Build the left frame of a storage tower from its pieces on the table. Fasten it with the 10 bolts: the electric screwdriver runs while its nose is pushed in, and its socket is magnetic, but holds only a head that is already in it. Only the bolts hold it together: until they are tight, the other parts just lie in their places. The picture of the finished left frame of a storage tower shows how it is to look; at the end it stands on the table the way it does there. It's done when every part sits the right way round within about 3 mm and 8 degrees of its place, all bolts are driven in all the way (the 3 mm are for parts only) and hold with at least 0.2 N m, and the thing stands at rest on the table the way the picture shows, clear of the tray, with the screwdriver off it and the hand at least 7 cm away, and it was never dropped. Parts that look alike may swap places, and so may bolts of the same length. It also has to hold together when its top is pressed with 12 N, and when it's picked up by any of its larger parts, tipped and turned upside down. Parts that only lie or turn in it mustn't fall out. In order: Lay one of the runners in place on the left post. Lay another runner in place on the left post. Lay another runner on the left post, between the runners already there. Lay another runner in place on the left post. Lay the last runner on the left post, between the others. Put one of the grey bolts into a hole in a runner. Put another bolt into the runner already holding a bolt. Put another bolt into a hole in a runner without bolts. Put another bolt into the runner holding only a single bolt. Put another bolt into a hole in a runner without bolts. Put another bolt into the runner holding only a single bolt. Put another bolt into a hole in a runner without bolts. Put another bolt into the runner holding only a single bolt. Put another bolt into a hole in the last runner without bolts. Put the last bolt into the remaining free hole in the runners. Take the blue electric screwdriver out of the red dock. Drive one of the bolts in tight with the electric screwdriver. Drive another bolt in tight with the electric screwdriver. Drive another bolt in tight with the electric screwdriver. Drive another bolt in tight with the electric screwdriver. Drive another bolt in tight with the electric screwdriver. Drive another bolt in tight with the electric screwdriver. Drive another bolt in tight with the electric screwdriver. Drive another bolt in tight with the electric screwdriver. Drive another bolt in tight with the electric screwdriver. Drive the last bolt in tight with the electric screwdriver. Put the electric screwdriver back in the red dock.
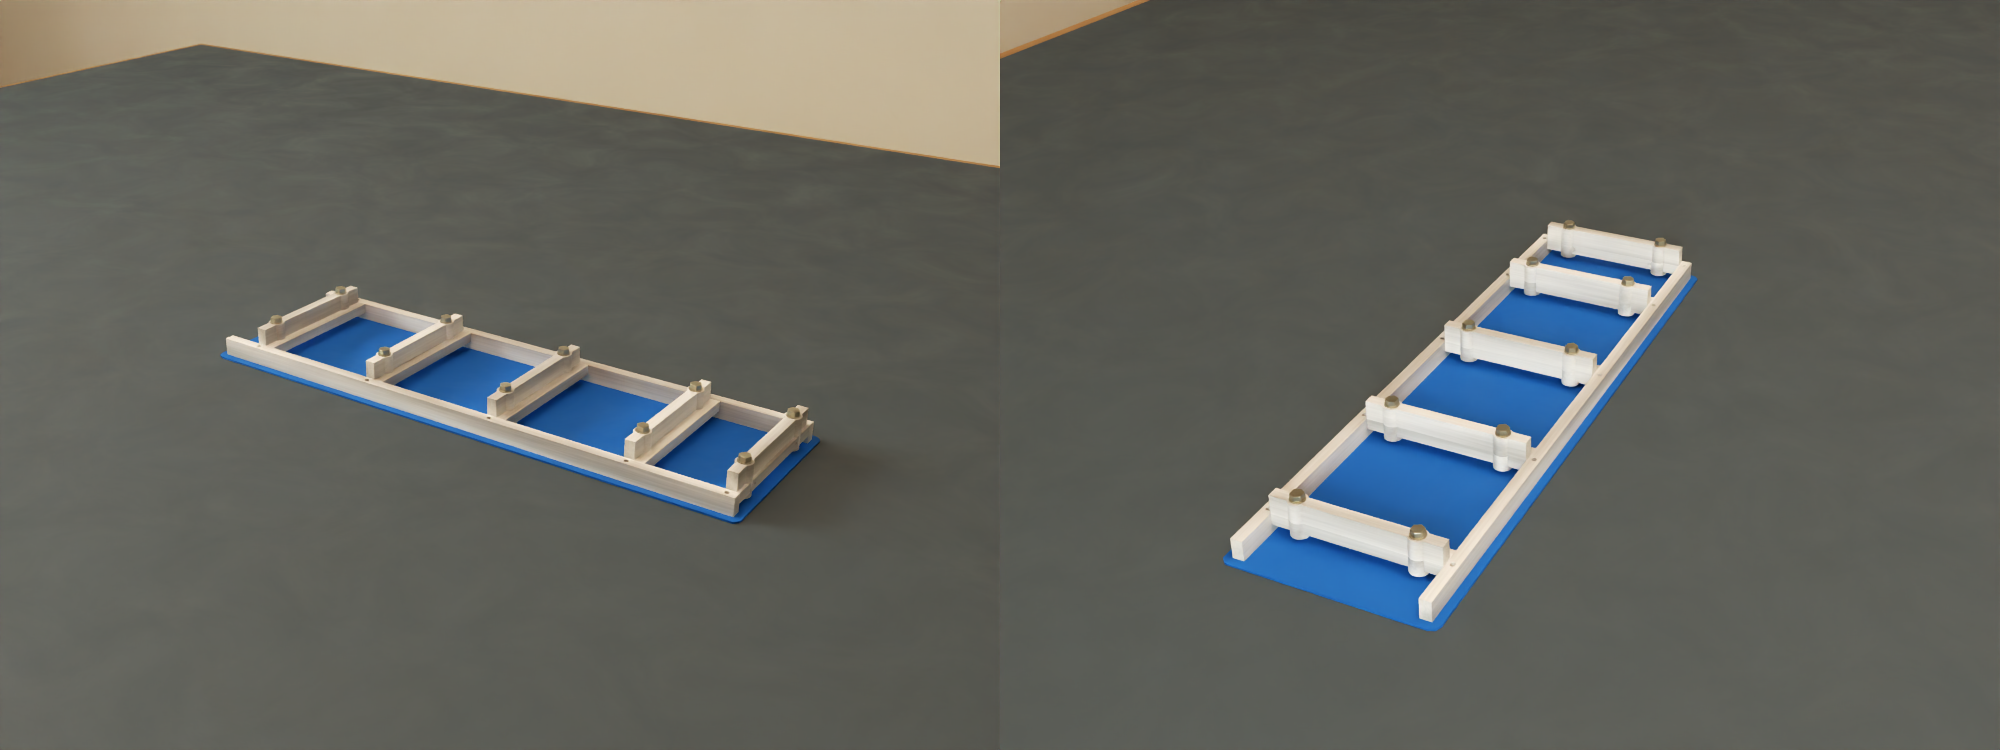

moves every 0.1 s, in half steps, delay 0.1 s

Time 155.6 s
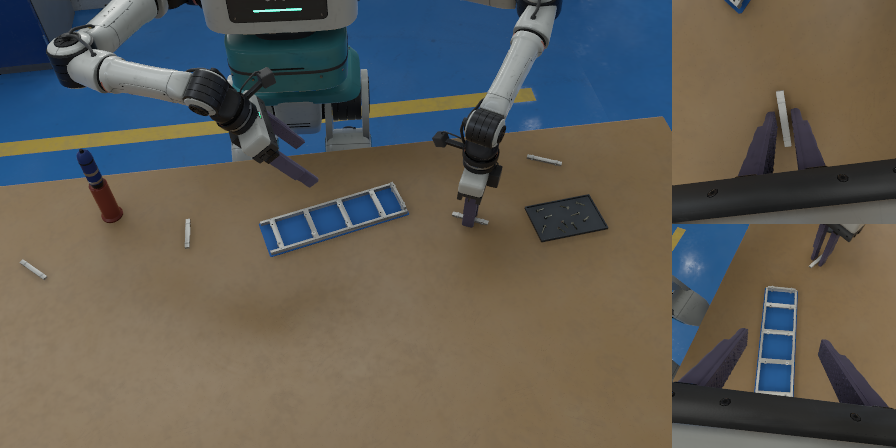C551 R467740479555582515527500404096e364693504 L551790480500600500537500593021e583697543

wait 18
L500500500500502500480
hold
L500500500500500500500
hold
hold
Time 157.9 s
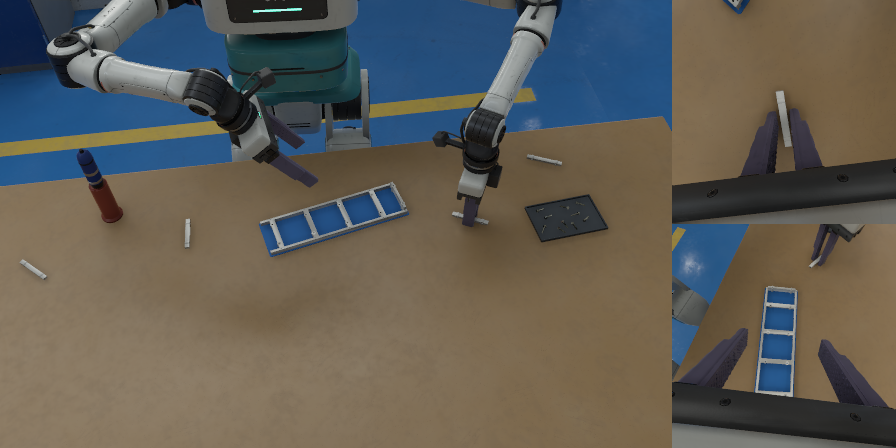C551 R467740479555582515527500404096e364693504 L551790480500600500537500593008e583697543

hold
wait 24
L500496500
L500486500e500490502
L500474500
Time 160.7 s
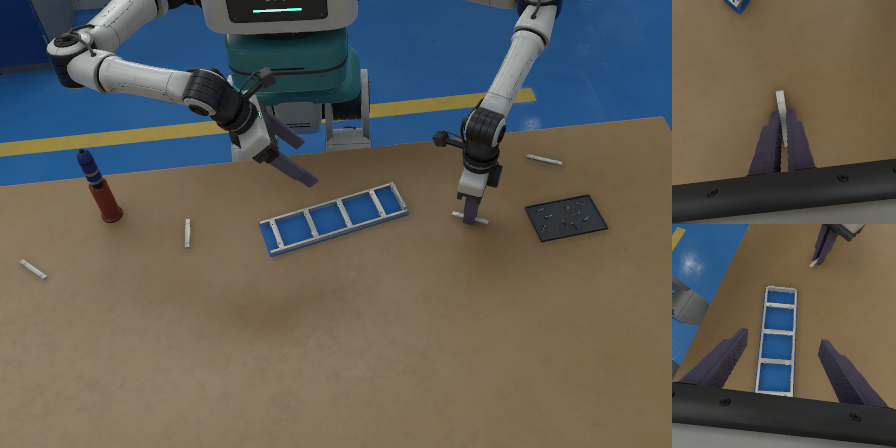C551 R467740479555582515527500404096e364693504 L551790480500600500537500593008e583697543

L496464500
L486464500499504506500
L470470500497512512500
L446472499494520519500
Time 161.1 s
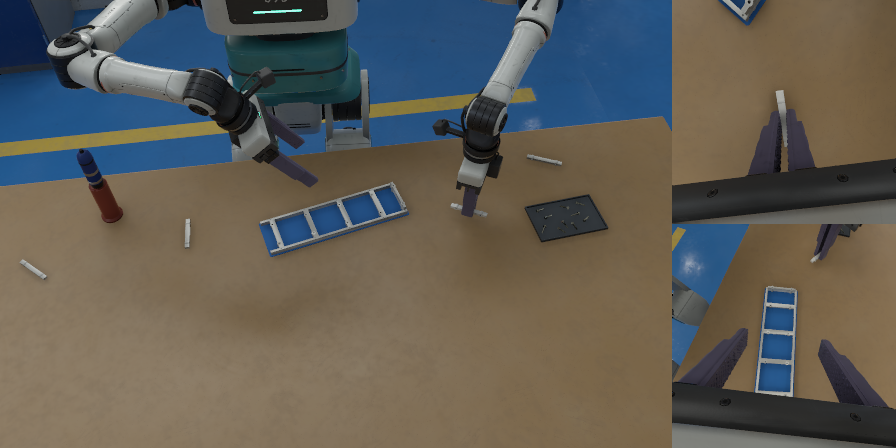C551 R467740479555582515527500404096e364693504 L549783480497600499539502592008e584695544

L420470496491526527500
L405468498486532531500
L401464500482534534500e506498513
Re498500500 L399462501480534534500
